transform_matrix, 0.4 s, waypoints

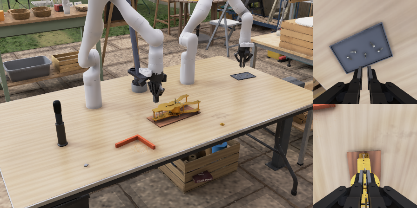R 413 -129 140, 0 -1 -100, -100 -1 0, 5. L 158 719 85, 0 0 -100, -51 -86 0, 10. Camera 1775 -953 876, -77 47 -44, 52 85 -1
right matrix: 0.013 -1.000 0.001 0.413 -1.000 -0.013 -0.009 -0.129 0.009 -0.001 -1.000 0.140; gripper: 0.005
left matrix: 0.860 -0.510 0.004 0.158 -0.510 -0.860 -0.004 0.719 0.006 0.001 -1.000 0.085; gripper: 0.010

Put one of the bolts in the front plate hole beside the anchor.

right matrix: 0.063 -0.998 0.000 0.415 -0.998 -0.063 -0.002 -0.137 0.002 0.000 -1.000 0.123; gripper: 0.000
